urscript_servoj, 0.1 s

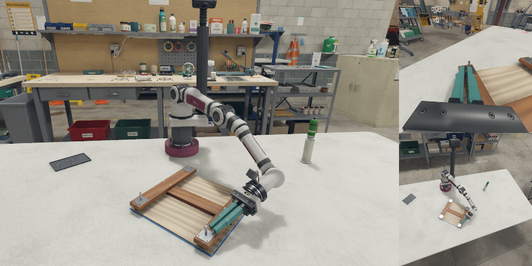R joints -28 90 35 131 -94 152, 600 52 815, 48 -83 -30, -87 -49 -2, 6. Camera 1093 -66 1278, -92 13 -36, 13 99 2
servoj([-0.4828, 1.5648, 0.6145, 2.2851, -1.6378, 2.6615])
rq_move(236)

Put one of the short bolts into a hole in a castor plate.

servoj([-0.4827, 1.5923, 0.5698, 2.2905, -1.6427, 2.6466])
rq_move(255)
